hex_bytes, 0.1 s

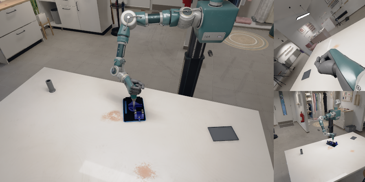R 49 669 770, 97 17 -19, -20 3 -98, 0, tips 34 66 102, 21 42 64, 5 37 68, -9 30 67, -20 28 67. Base. Camera 886, 0 66 75, 100 0 0

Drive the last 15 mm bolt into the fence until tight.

800800800800800800FFF800800800800800800800800800800800800800800800800800800
